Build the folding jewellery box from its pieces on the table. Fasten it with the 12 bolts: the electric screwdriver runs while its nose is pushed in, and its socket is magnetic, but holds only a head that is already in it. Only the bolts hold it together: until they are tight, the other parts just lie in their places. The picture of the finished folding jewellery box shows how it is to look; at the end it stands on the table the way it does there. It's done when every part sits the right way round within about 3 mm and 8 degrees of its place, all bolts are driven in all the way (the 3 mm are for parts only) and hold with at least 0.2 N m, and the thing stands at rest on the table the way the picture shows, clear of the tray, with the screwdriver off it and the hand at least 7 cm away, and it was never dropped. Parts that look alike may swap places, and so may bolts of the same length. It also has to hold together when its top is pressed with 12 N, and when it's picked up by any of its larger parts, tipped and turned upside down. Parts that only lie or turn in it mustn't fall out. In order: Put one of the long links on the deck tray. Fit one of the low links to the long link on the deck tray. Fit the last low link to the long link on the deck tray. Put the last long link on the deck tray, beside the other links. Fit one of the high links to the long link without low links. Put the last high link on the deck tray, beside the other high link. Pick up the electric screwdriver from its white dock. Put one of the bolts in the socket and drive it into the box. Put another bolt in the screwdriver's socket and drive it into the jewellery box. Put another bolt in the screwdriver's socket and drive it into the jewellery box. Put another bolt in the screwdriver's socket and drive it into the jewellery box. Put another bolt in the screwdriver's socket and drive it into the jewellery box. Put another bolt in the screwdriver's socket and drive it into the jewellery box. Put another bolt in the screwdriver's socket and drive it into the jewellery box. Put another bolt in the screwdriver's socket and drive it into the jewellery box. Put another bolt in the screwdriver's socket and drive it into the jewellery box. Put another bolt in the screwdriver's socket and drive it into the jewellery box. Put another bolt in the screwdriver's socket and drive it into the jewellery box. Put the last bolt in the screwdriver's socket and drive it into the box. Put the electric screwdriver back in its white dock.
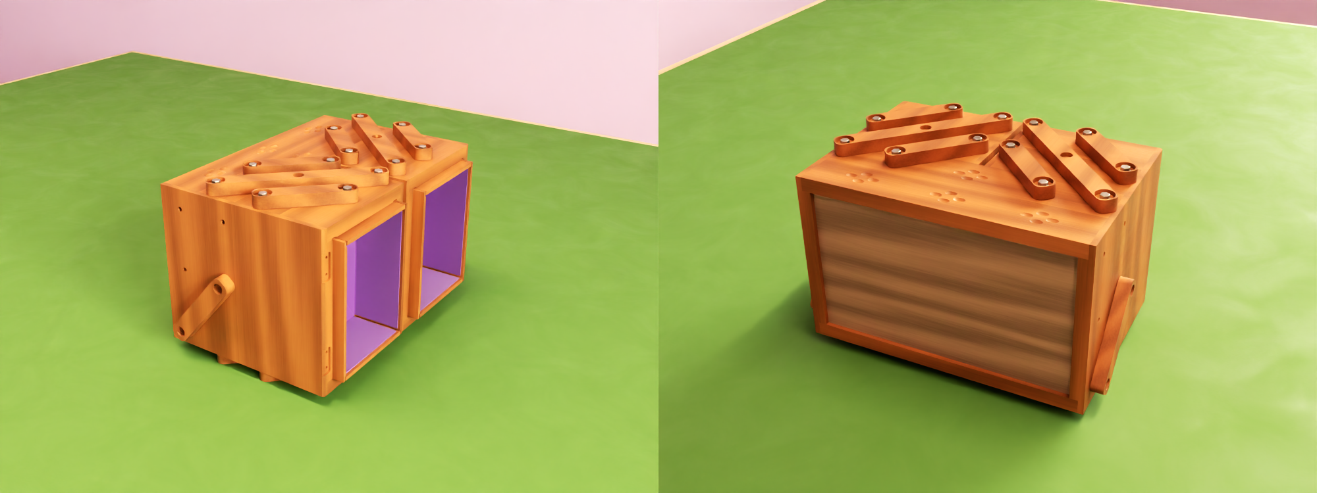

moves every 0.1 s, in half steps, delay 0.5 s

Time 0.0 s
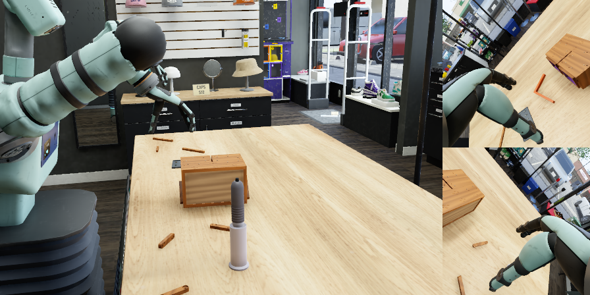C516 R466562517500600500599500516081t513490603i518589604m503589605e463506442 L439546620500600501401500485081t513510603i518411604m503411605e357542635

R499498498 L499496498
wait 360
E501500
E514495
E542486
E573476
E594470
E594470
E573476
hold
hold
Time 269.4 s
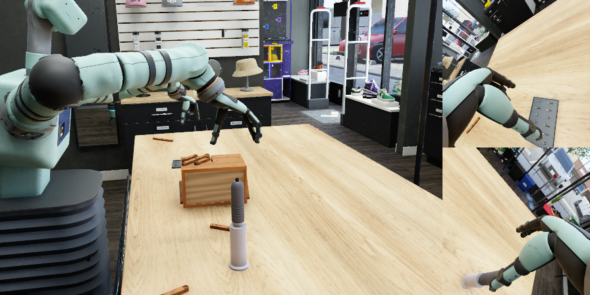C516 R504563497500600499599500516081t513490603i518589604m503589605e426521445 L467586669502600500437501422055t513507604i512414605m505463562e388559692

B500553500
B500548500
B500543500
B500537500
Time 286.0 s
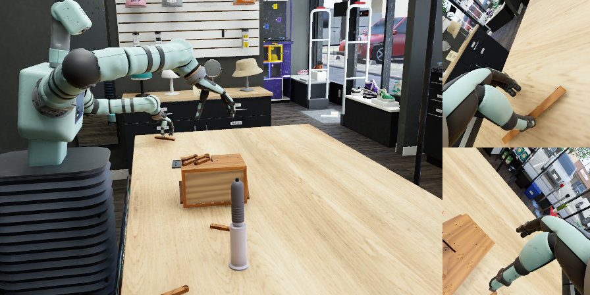C516 R493563562500600499599500516081t513490603i518589604m503589605e416521507 L429630788499600501449501414048t512491604i520430605m505431605e344584749

L457496500
L467496502
L480496500
L492498498
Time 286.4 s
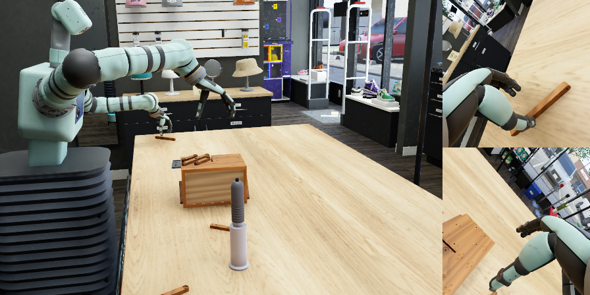C516 R493563562500600499599500516081t513490603i518589604m503589605e416521507 L424627788499600501449501414048t512491604i520430605m505430605e337582749

hold
hold
hold
hold
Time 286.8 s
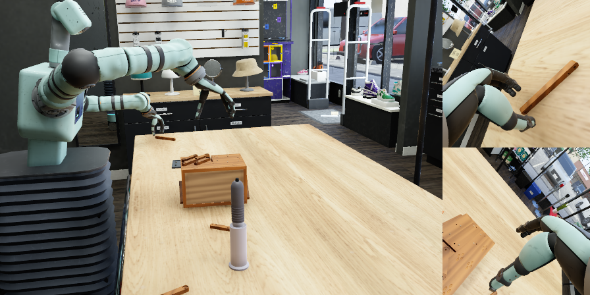C516 R493563562500600499599500516081t513490603i518589604m503589605e416521507 L415627788499600501449501414048t512491604i520430605m505430605e331580748

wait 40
L500496498
L513500488
L527502479
L536506471
L542510465498500500500
L527516475
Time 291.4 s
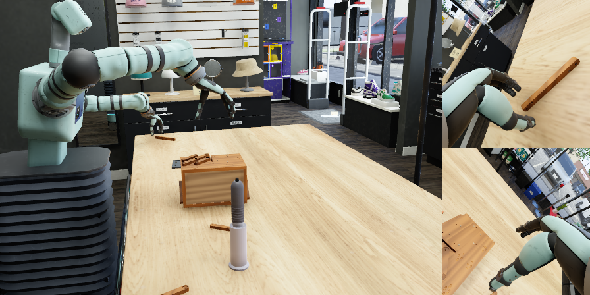C516 R493563562500600499599500516081t513490603i518589604m503589605e416521507 L415627788499600501449501414048t512491604i520430605m505430605e331580748

L509518487
L498510491
L494502489
L492496488
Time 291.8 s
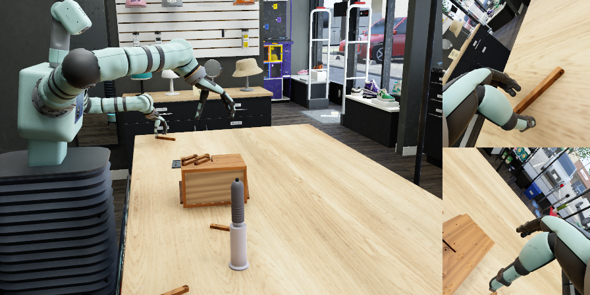C516 R493563562500600499599500516081t513490603i518589604m503589605e416521507 L422629783499600501449501414048t512491604i520430605m505430605e335583748

L492492490
L494490491
L494490491
L492492490
